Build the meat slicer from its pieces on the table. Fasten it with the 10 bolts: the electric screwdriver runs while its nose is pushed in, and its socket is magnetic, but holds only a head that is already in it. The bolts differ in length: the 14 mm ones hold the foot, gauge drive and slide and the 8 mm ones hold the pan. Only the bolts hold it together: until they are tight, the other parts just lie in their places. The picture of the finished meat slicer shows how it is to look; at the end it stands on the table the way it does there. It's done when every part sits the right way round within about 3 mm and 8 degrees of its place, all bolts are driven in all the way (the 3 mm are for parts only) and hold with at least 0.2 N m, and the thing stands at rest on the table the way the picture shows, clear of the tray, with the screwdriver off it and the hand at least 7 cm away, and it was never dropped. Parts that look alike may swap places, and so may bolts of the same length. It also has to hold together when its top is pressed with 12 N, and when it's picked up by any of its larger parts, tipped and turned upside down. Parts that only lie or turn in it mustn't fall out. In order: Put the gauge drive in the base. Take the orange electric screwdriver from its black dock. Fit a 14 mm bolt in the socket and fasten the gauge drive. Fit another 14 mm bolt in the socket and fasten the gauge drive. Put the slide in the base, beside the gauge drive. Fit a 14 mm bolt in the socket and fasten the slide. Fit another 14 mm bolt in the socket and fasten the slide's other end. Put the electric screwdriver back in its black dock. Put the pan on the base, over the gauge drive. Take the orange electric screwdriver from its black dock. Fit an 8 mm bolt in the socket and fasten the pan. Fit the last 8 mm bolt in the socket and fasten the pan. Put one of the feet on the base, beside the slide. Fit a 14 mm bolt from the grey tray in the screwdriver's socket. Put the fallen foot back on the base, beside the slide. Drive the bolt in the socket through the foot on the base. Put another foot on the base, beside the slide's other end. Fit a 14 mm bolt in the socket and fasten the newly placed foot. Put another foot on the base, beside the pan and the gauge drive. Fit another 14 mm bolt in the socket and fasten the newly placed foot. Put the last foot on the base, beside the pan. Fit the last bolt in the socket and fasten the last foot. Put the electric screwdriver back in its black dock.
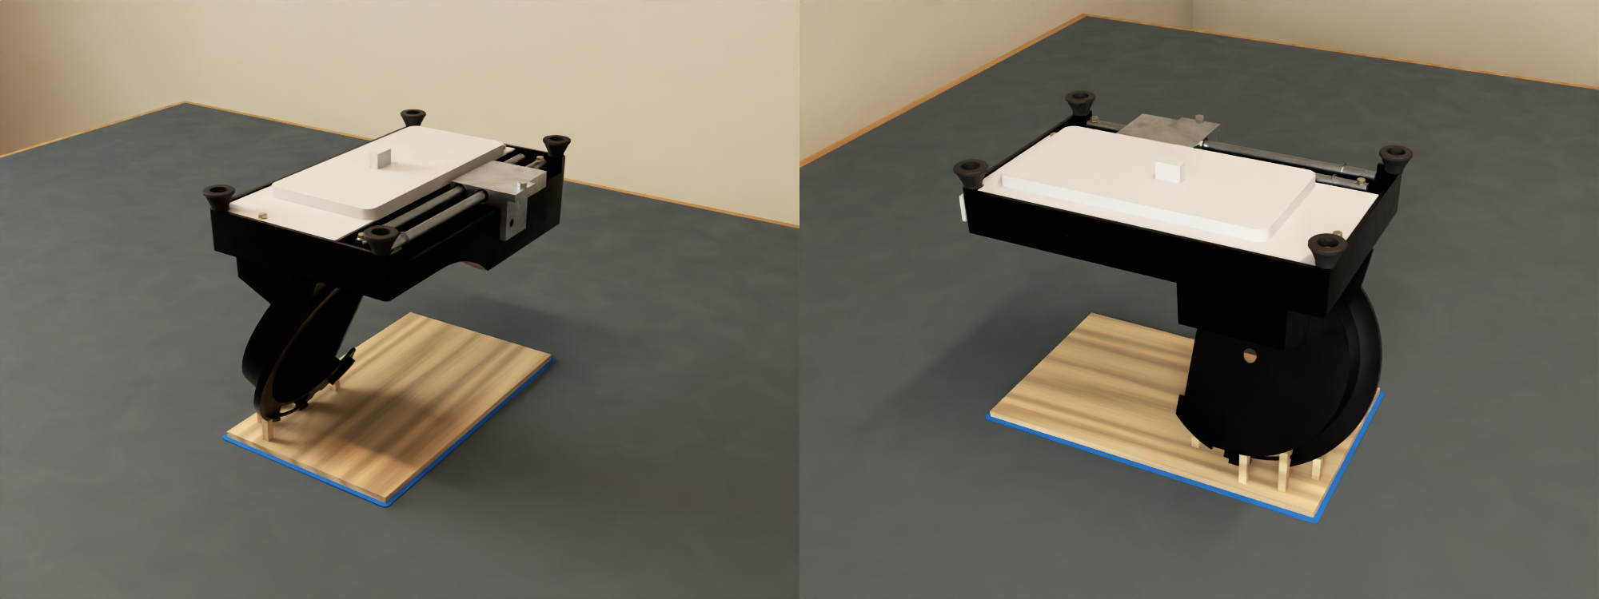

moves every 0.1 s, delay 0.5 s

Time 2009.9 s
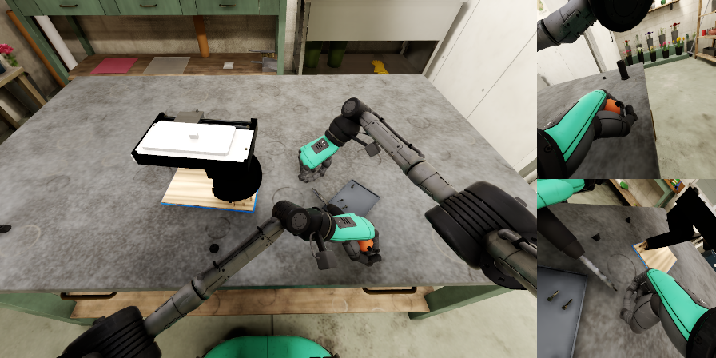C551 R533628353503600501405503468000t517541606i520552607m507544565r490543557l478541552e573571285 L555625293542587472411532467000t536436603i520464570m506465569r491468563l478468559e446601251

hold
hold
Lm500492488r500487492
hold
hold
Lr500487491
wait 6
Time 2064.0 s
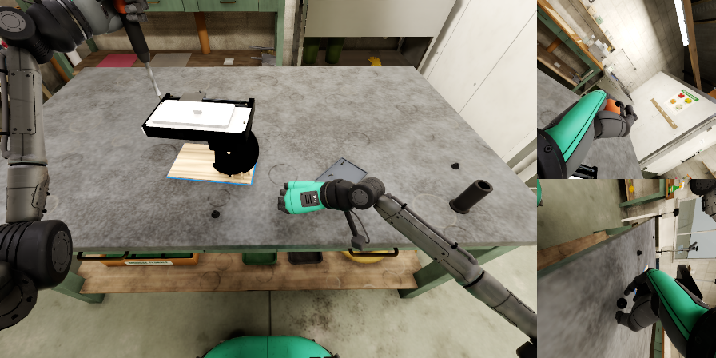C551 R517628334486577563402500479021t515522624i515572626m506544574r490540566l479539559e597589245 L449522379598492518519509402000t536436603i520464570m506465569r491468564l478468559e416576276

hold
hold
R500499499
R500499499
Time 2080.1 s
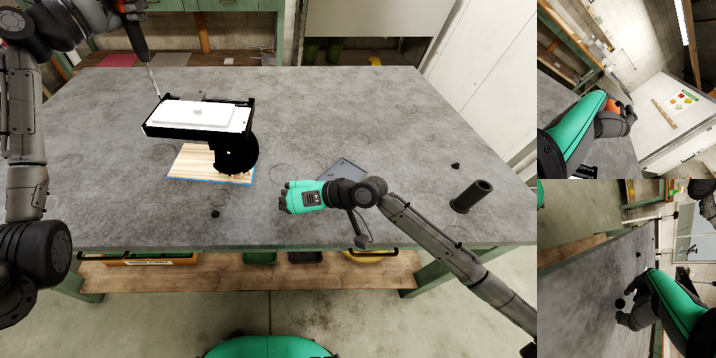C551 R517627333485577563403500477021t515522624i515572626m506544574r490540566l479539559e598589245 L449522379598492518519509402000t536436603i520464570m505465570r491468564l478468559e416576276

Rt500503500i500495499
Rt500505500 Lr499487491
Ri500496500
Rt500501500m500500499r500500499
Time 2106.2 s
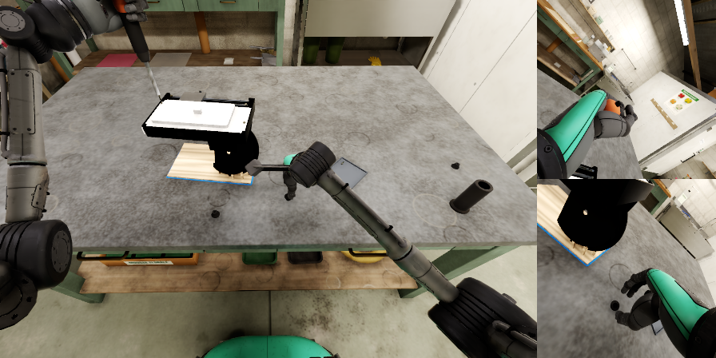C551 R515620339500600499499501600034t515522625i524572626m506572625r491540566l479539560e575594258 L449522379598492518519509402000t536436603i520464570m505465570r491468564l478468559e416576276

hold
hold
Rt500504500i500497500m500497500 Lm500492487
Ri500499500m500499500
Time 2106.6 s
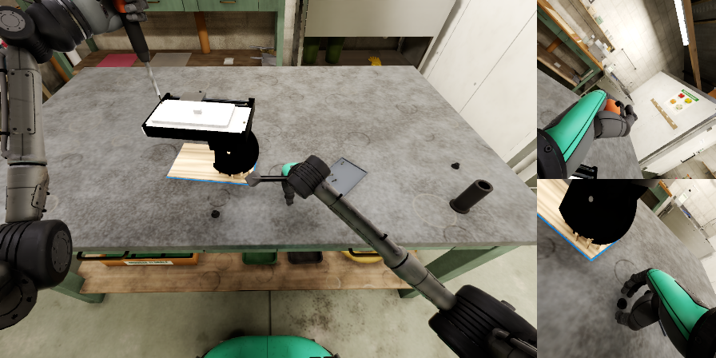C551 R515627339500600500499500600034t515522625i524572626m506572625r491540566l479539560e575596256 L449522379598492518519509402000t536436603i520464570m506465570r491468564l478468559e416576276

Ri500499500m500499500r499500499l500500499
Rt500503500i500498500m500499500r499500498l500500498
Rr500500498
Rt500502500m500498500
Rt500502500i500498500m500498500
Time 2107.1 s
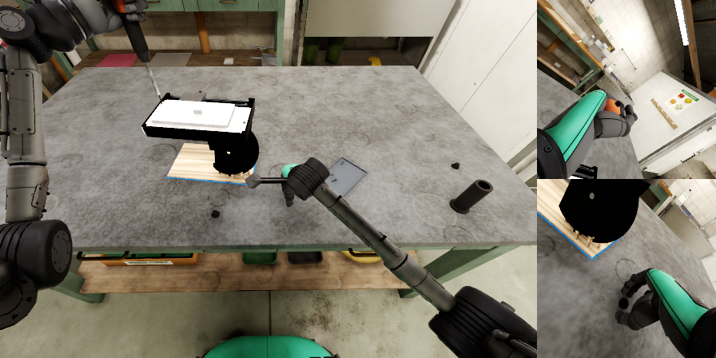C551 R515628339500600500499500600033t515523625i524571626m506571625r491540566l479539560e575596255 L449522379598492518519509402000t536436603i520464570m506465570r491468564l478468559e416576276

Rt500502499m500498500 Lr501487491
Rt500502499i500498500m500498500 Lm499492488
Li501491485
hold
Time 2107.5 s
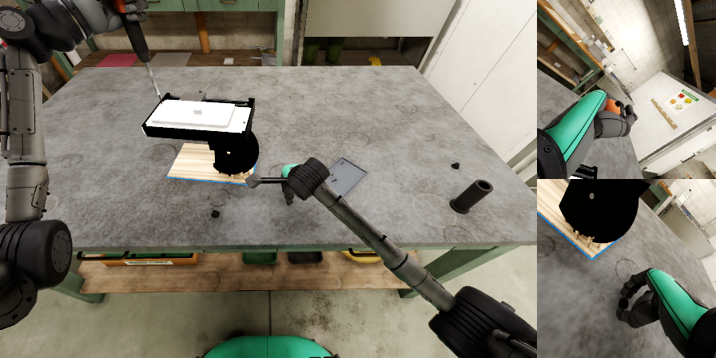C551 R515628339500600500499500600026t515527625i524568626m506569625r490540564l479539558e575596255 L449522379598492518519509402000t536436603i520464570m506465570r491468564l478468559e416576276

Lr500487491
hold
hold
R500500500 Lm500492487
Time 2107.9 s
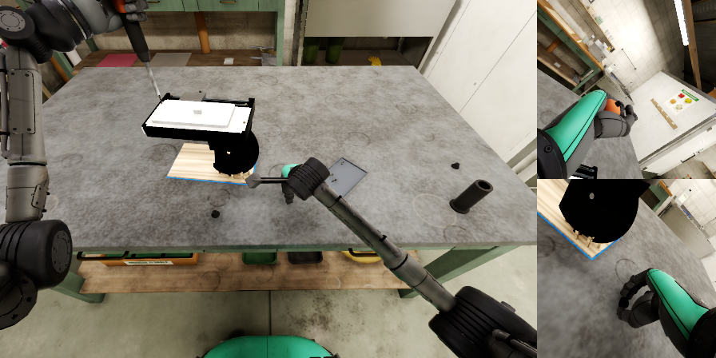C551 R515628339500600500499500600022t515530624i524566626m506566625r490540564l479539558e575596255 L449522379598492518519509402000t536436603i520464570m505465570r491468564l478468559e416576276

hold
hold
hold
hold
hold
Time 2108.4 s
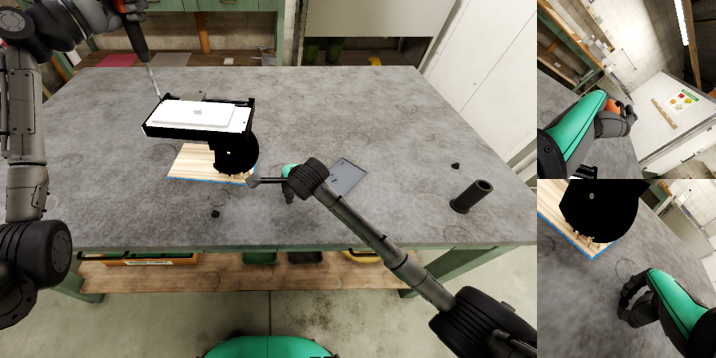C551 R515628339500600500499500600021t516530624i524566625m506566625r490540564l479539558e575596255 L449522379598492518519509402000t536436603i520464570m505465570r491468564l478468559e416576276

hold
Li502491485m501492488r499487491
hold
hold
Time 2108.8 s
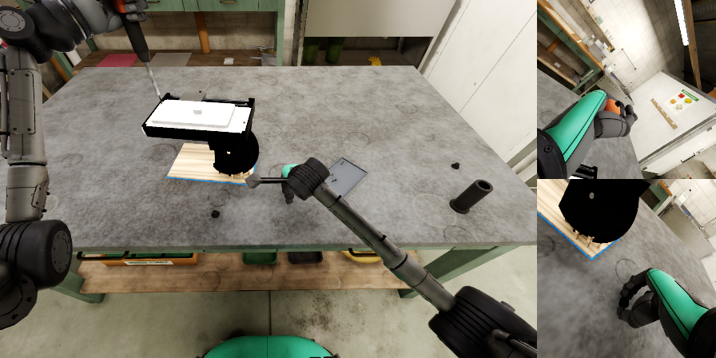C551 R515628339500600500499500600021t516530624i524566625m506566625r490540564l479539558e575596256 L449522379598492518519509402000t536436603i520464570m505465570r491468564l478468559e416576276

hold
hold
hold
hold
Lm500492487
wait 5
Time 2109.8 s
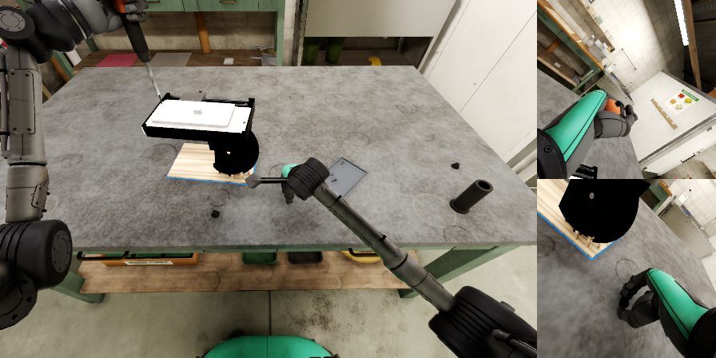C551 R515628339500600500499500600021t515530624i524566625m506566625r490540564l479539558e575596255 L449522379598492518519509402000t536436603i520464570m506465570r491468564l478468559e416576276

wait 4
Lm499492488r500487492
hold
hold
Lr500487491
hold
hold
Lm500492487
hold
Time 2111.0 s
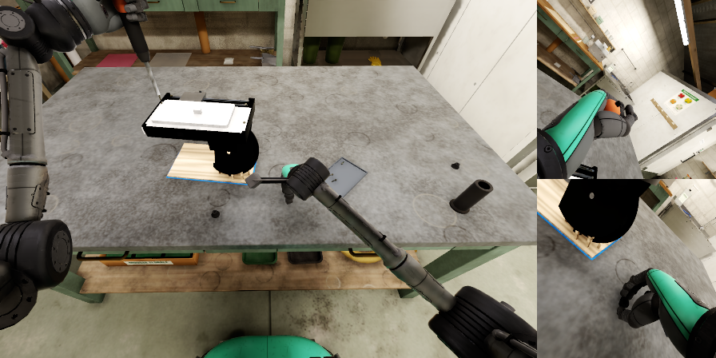C551 R515628339500600500499500600021t515530624i524566625m506566625r490540564l479539558e575596255 L449522379598492518519509402000t536436603i520464570m505465570r491468564l478468559e416576276

hold
hold
hold
hold
Lm501492487
Li501491485
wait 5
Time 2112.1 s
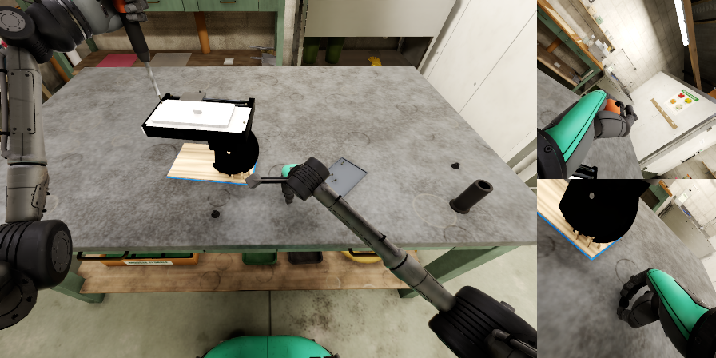C551 R515628339500600500499500600021t515530624i524566625m506566625r490540564l479539558e575596255 L449522379598492518519509402000t536436603i520464570m506465570r491468564l478468559e416576276

hold
hold
Lm500492487
hold
Li502491485
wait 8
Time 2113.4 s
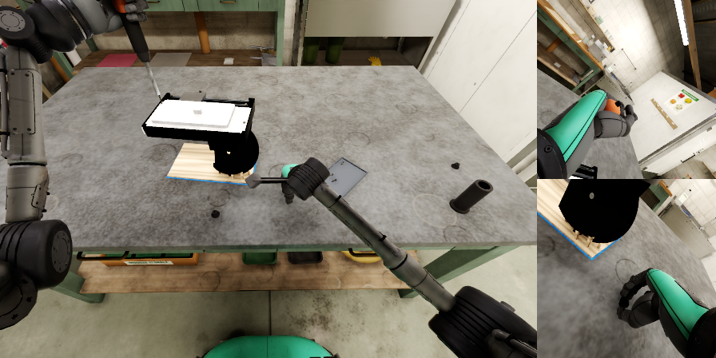C551 R515628339500600500499500600021t515530624i524566626m506566625r490540564l479539558e575596255 L449522379598492518519509402000t536436603i520464570m506465570r491468564l478468559e416576276

Lm499492488
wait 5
Lm500492487
hold
hold
hold
hold
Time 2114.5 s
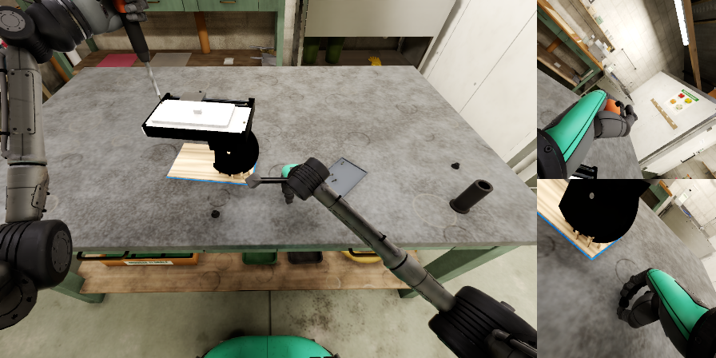C551 R515628339500600500499500600021t515530624i524566625m506566625r490540564l479539558e575596255 L449522379598492518519509402000t536436603i520464570m505465570r491468564l478468559e416576276

Lm501492487
hold
Ll500490489
hold
Li501491485
hold
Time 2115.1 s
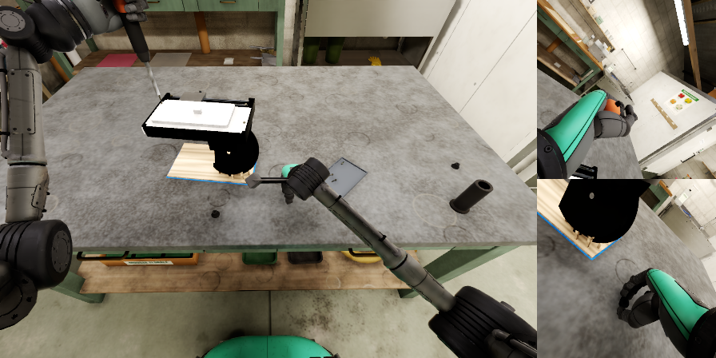C551 R515628339500600500499500600021t515530624i524566625m506566625r490540564l479539558e575596255 L449522379598492518519509402000t536436603i520464570m505465570r491468564l478468559e416576276

hold
Lr501487491
Lm500492488
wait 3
Lr500487491
Ll499490490
Li502491485
Lm499492487
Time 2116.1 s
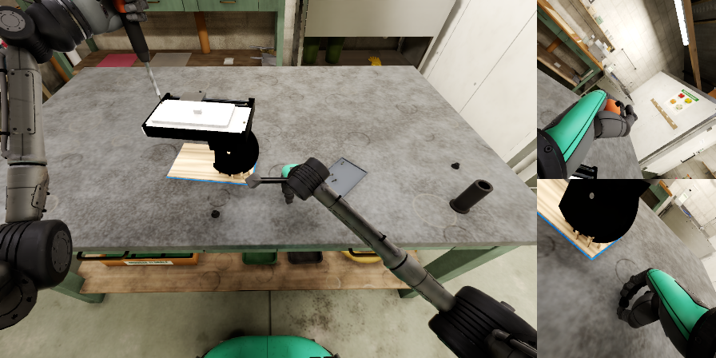C551 R515628339500600500499500600021t515530624i524566625m506566625r490540564l479539558e575596255 L449522379598492518519509402000t536436603i520464570m506465570r491468564l478468559e416576276

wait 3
Lr499488491
hold
Ll500490490
Lm500492488
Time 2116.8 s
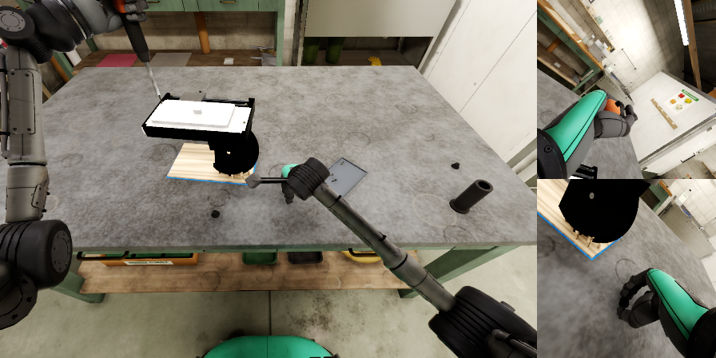C551 R515628339500600500499500600021t515530624i524566625m506566625r490540564l479539558e575596255 L449522379598492518519509402000t536436603i520464570m505465570r491468564l478468559e416576276

hold
hold
hold
Lm501492487
hold
Lr500487491
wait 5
Li501491485m500492488
hold
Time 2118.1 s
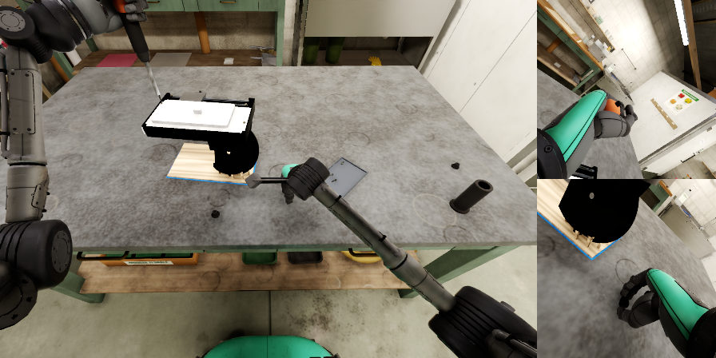C551 R515628339500600500499500600021t515530624i524566625m506566625r490540564l479539558e575596255 L449522379598492518519509402000t536436603i520464570m506465570r491468563l478468559e416576276

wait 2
Rt500501500
Ri500499500r500500499l500500499
Rm500499500
hold
Rt500501500
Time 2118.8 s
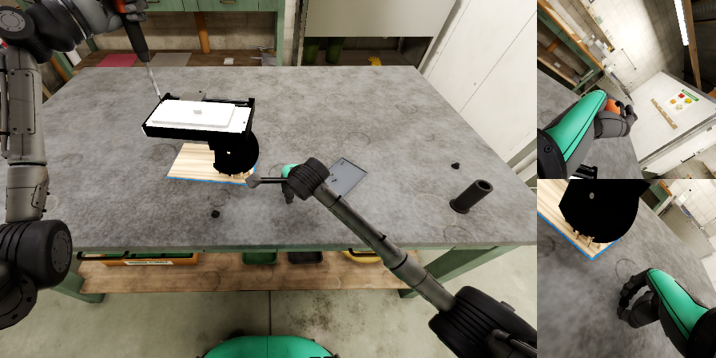C551 R515628339500600500499500600021t515530624i524566626m506566625r490540564l479539558e575596255 L449522379598492518519509402000t536436603i520464570m506465570r491468563l478468559e416576276

Li502491485
Ri500499500r500501500
Rt500501500m500499500 Lm499492487
hold
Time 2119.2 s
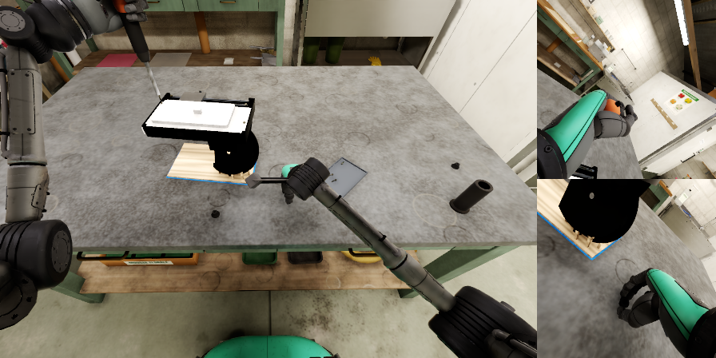C551 R515628339500600500499500600020t516530624i524565625m506566625r490540563l479539557e575596255 L449522379598492518519509402000t536436603i520464570m506465570r491468563l478468559e416576276

Rt500502500
hold
Ri500499500m500498500 Lr501487491
Rm500498499
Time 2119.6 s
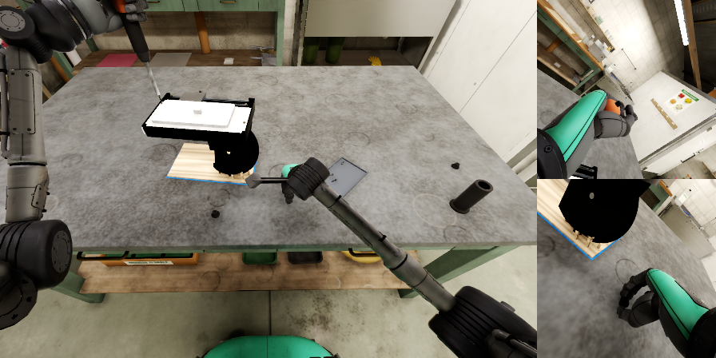C551 R515628339500600500499500600019t516531624i523564625m506566625r490541563l479539557e575596255 L449522379598492518519509402000t536436603i520464570m506465570r491468563l478468559e416576276

Lm500492488
Rt500503499i500499499 Lr500487491
hold
hold
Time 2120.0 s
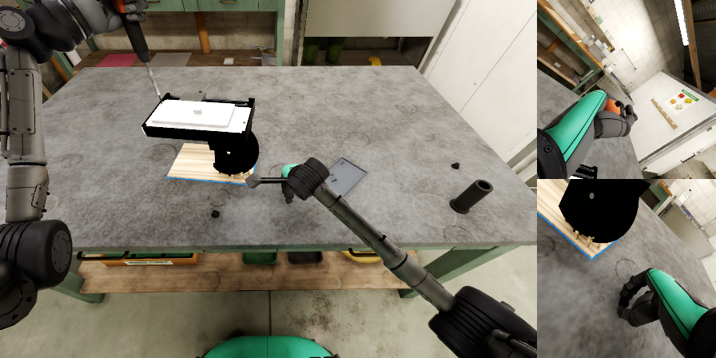C551 R515628339500600500499500600018t516531624i524564626m506565625r490541563l479539557e575596255 L449522379598492518519509402000t536436603i520464570m505465570r491468563l478468559e416576276

Ri500499500
Rm500498500
Rt499502500 Lm501492487
R500499499
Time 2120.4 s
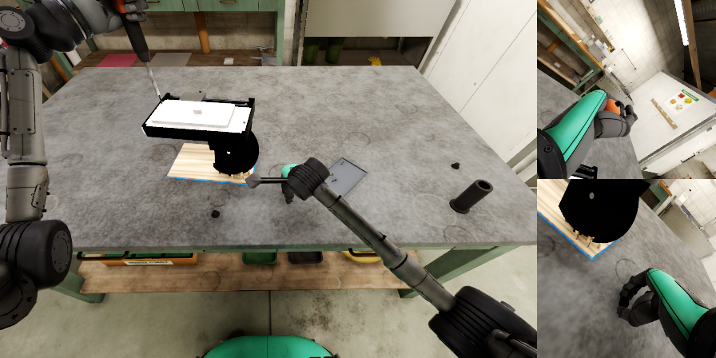C551 R515628339500600500499500600017t516531624i524563625m506565625r490541563l479539557e575596255 L449522379598492518519509402000t536436603i520464570m505465570r491468564l478468559e416576276

R500497499
R500493499t500503499
R500486499
R500482499
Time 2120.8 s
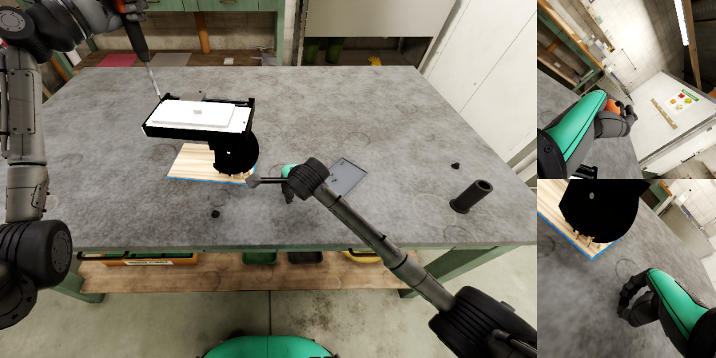C551 R515628339500600500499500600017t516532624i524563625m506565625r490541563l479539557e575596255 L449522379598492518519509402000t536436603i520464570m505465570r491468564l478468559e416576276

R500482500
R501487500 Lr499487491
R501493500 Li501491485m500492487
hold
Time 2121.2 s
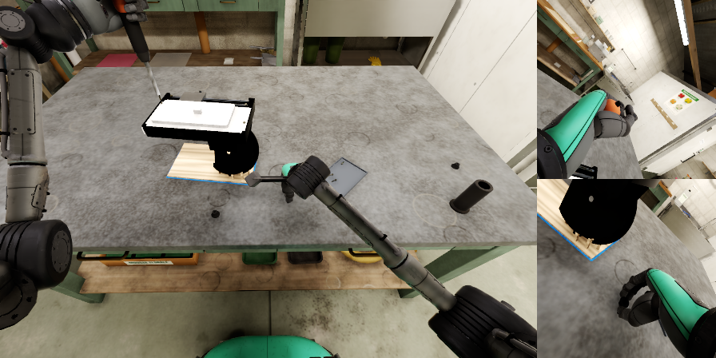C551 R515626339500600500499500600017t515531624i524563625m506565626r490541563l479539557e575596256 L449522379598492518519509402000t536436603i520464570m506465570r491468564l478468559e416576276

R500499500t501503500
hold
hold
hold
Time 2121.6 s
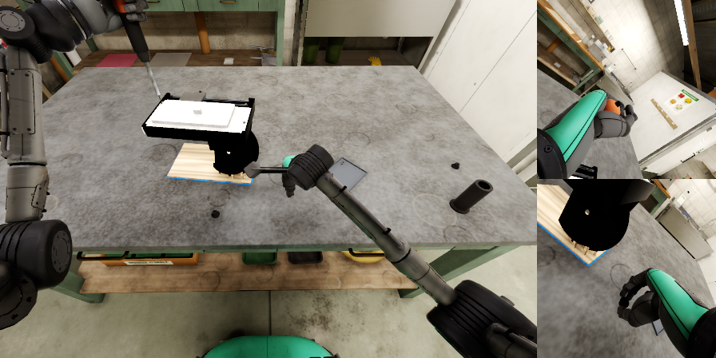C551 R515620339500600500499500600017t515532624i524563625m506565626r490541563l479539557e575595257 L449522379598492518519509402000t536436603i520464570m506465570r491468564l478468559e416576276

hold
Lm500492488
hold
Li502491485
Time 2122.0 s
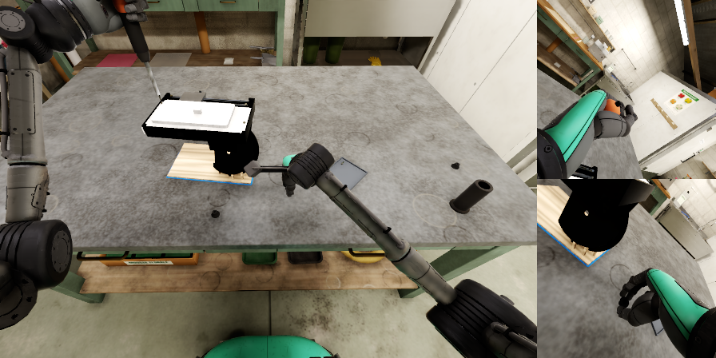C551 R515619339500600500499500600017t516532625i524563625m506565626r490541563l479539557e575595258 L449522379598492518519509402000t536436603i520464570m506465570r491468564l478468559e416576276

hold
Rt500503499
Lr500487492
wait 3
Lr500487491 B504501500
